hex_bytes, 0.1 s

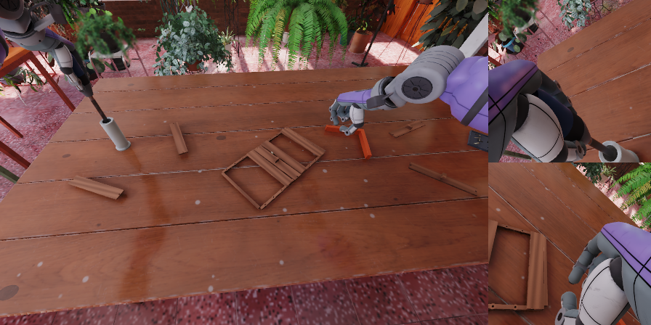R 261 347 413, 0 100 0, -29 0 96, 4, tips 17 33 106, 18 61 108, 6 43 74, -10 40 66. L -425 252 483, -1 100 -5, 34 -4 -94, 27, tips 15 -27 124, 20 -69 125, 4 -69 124, -12 -68 122. Base. Head -5 50. Camera 480, 0 77 64, 100 0 0

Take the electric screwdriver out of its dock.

800800800800800800F4C8008008008008008008008008008008008008007FC812800800800DE7800800800800800800800800800800800800800800800800800
